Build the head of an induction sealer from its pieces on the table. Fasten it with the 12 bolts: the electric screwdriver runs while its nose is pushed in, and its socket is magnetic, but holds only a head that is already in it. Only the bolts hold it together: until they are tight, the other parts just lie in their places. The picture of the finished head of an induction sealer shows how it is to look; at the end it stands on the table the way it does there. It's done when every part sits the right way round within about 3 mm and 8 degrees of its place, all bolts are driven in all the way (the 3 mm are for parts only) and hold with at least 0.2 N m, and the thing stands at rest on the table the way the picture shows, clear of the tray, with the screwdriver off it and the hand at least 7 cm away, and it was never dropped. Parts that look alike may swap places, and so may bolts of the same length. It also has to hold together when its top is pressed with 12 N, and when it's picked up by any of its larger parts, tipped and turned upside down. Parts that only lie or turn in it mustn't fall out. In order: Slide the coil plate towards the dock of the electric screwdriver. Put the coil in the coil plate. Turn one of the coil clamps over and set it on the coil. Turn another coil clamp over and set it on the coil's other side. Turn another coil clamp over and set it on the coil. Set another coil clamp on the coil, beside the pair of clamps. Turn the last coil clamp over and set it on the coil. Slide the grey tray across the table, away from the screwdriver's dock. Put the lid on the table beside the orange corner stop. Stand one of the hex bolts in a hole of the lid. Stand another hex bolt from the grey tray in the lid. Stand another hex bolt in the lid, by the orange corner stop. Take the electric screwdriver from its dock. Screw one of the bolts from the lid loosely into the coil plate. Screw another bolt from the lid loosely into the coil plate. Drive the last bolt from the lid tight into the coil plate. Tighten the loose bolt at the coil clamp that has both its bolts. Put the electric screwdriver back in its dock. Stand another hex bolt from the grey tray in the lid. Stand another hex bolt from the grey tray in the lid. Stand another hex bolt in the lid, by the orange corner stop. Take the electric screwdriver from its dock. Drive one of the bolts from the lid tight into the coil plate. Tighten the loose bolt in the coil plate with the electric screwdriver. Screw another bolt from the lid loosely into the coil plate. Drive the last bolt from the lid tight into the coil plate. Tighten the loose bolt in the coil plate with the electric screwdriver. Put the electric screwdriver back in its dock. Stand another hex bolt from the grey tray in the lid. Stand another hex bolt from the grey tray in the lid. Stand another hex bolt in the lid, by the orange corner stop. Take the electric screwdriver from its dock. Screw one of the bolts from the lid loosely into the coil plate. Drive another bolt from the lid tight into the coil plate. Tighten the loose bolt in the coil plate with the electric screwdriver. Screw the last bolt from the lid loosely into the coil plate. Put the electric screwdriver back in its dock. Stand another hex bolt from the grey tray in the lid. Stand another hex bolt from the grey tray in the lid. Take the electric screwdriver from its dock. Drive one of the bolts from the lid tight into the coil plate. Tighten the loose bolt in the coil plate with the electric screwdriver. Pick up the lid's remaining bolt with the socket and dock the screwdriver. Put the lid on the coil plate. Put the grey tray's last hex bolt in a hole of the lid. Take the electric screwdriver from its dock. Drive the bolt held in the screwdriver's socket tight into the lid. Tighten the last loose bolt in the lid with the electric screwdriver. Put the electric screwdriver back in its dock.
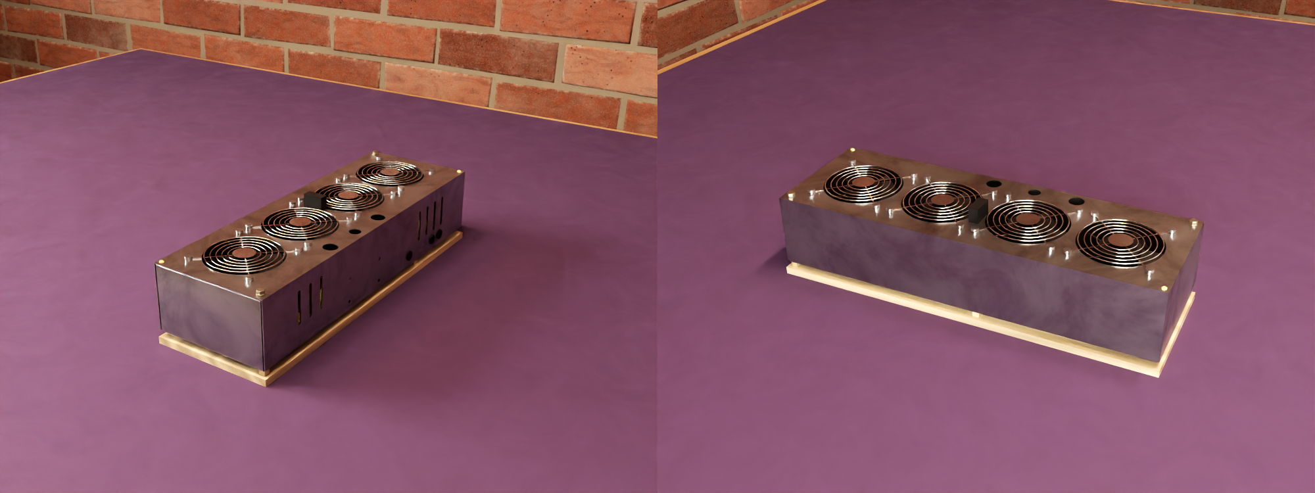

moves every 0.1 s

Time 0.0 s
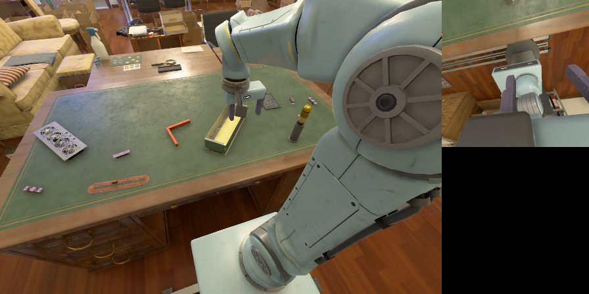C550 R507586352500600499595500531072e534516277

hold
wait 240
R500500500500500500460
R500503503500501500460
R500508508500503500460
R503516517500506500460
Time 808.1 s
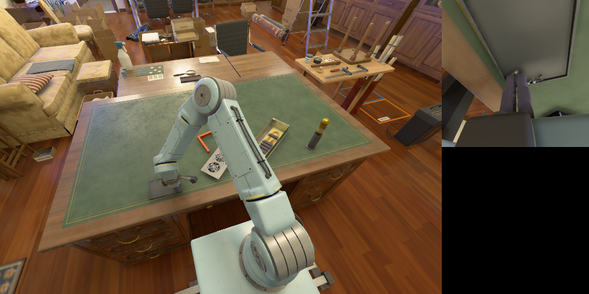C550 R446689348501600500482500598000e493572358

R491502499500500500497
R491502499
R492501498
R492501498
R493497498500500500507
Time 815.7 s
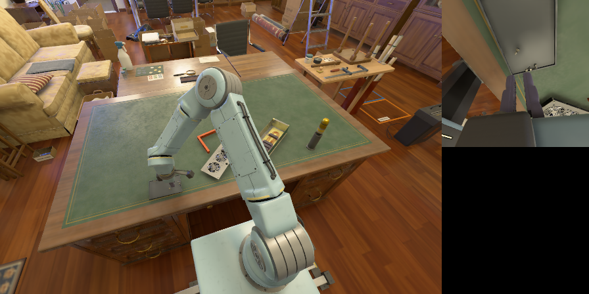C550 R445678347501600500482500598012e496564354

R502501501500496500500
R504503504500491500500
R509507508500484500500
R515511512500475500500e514510512
R516515512500474500500
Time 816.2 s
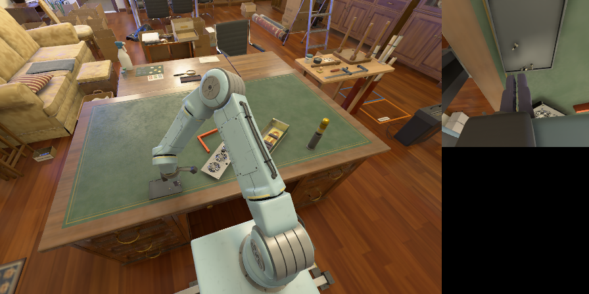C550 R448680349501600500464500593004e500567357

R513518510500478500500
R508518506500485500500
R503514503500494500500
R499509499500499500500
R495504497
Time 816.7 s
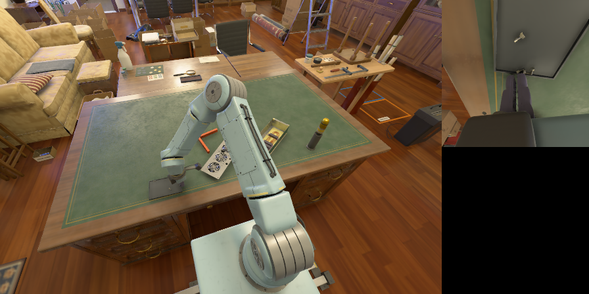C550 R452688353501600500439501579004e500572361

R494503497500500500500
R493503495
R492503494
R492503494
R494500495
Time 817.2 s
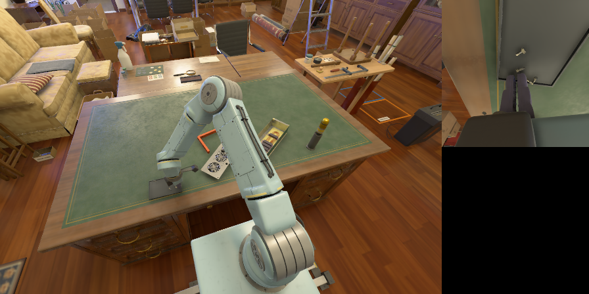C550 R448689350501600500439501579004e497573360

R495492496
R497484498
R499477500500500500508
R501478500
R501483499
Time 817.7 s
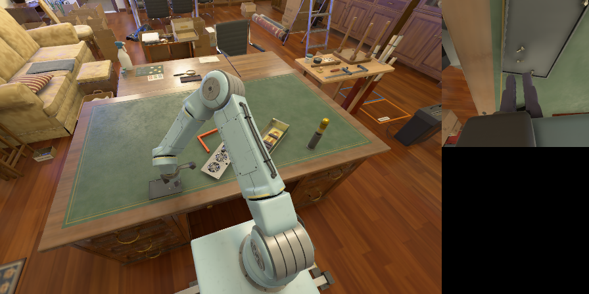C550 R447680349501600500439500579011e499567357

R500490499
hold
hold
R500500500
hold
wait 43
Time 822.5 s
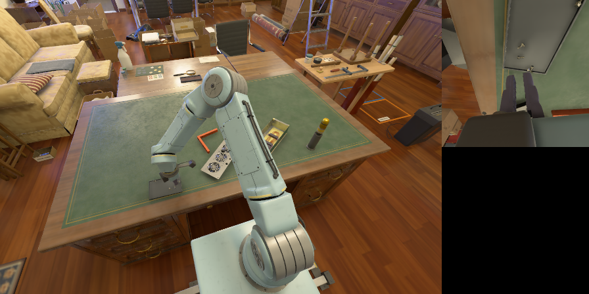C550 R447678349501600500439501579012e500565356

R499501501501502498500
R497502501503506496500e490502497
R494503501505513492500
R492504502507519487500
R490505502508523484500
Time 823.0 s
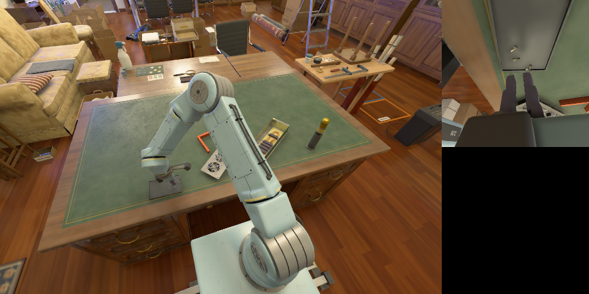C550 R445679350517598507458501591012e491567353

R489506501507525481500
R489506501505527480500
R488505500504527479500
R488504499502526479500
R487503498499526479500e468538492
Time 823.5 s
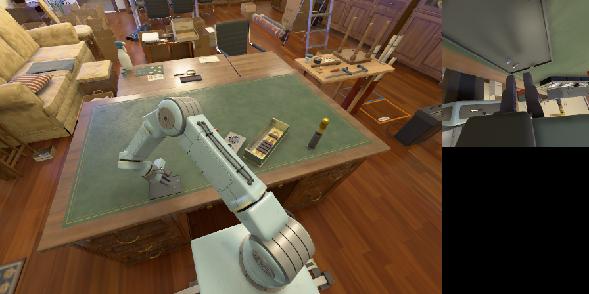C550 R438681350554584496507500600012e470579346

R487503498497525480500
R488504498496523482500
R490503497496518486500
R494502498496512491500
R498501499497507495500
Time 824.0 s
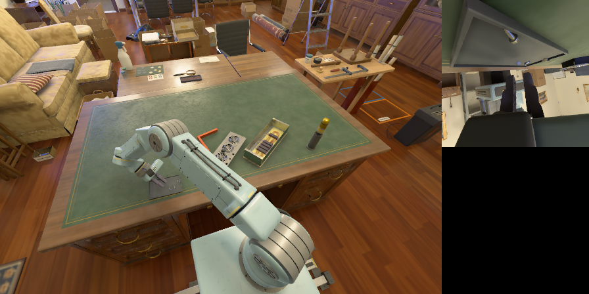C550 R433683348568567470540500591012e459598343

hold
hold
hold
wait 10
R501502499500502500500
R505505498500504500500
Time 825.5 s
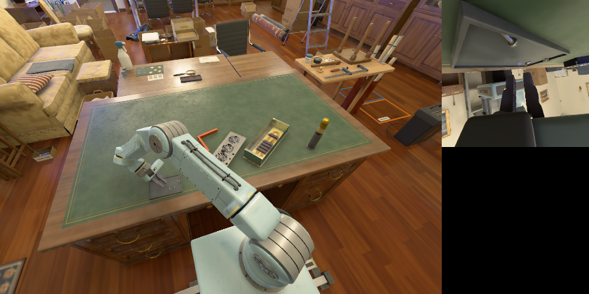C550 R433683348568566468542500591012e459599343

R509509496500506500500
R511511495500507500500
R510510495500505500500
R507506498
R503502499500501500500
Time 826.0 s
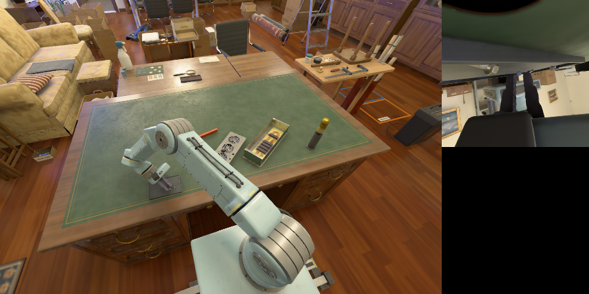C550 R438688346565566463550500587012e463599347

hold
hold
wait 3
R501501501
R501503501
R501503501
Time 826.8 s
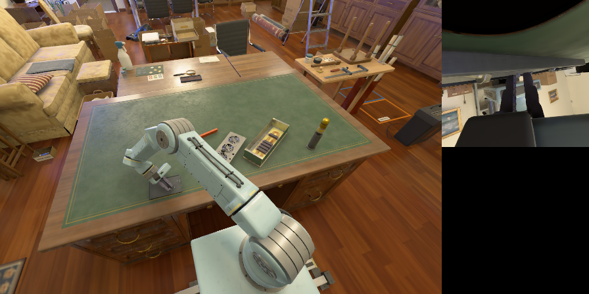C550 R438688347565566462550500586012e463600347

R501502501
R500500500
R500500500
hold
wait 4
R500500501
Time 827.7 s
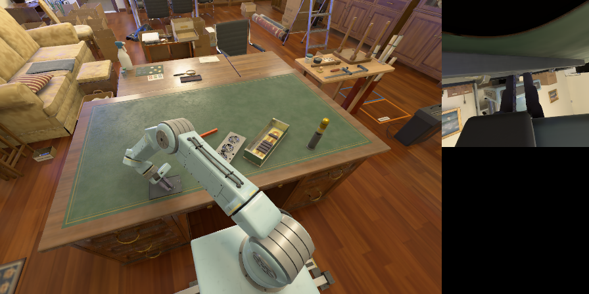C550 R438688347565566462550500586012e463600347

R501501501501500500488
hold
hold
hold
hold
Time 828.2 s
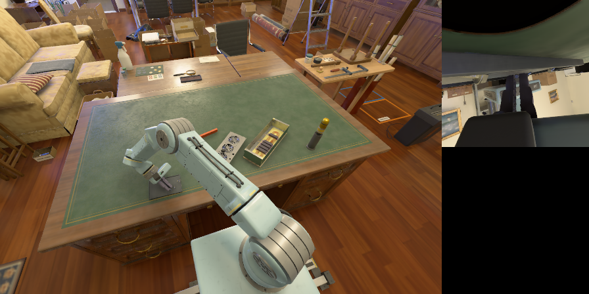C550 R438688347565567463550500586006e463600347

hold
hold
hold
hold
hold
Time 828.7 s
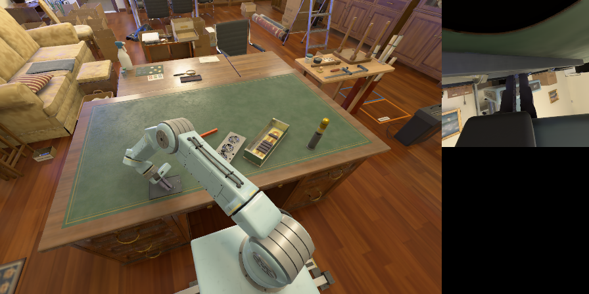C550 R438688347565567463550500586006e463600347

hold
hold
hold
hold
hold
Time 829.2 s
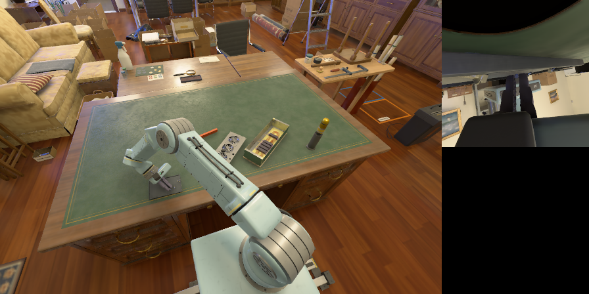C550 R438688347565567463550500586006e463600347

hold
R501497500
R501493500
R504489501502500504500
R508488503505500509500
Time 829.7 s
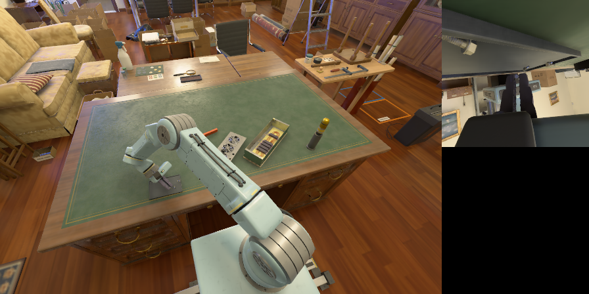C550 R440685347562570464550500586006e465596348

R515490505509500515500e536463518
R518494505513500521500e553464526
R522496506515500525500e563468528
R525496505515500526500e567472524
R529495506514500525500
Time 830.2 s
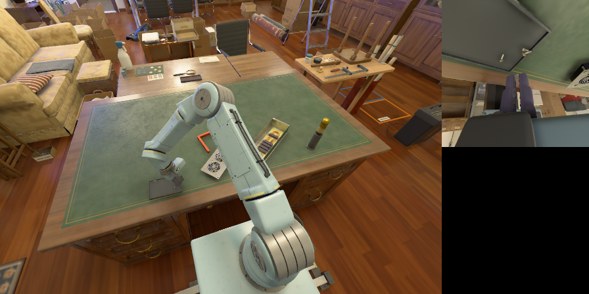C550 R452682350527595486550499587006e493577360

R535495507513500522500e555467505
R541493508510499519500
R547493511507499515500
R550494512506500510500
R550496512505500507500e543481493
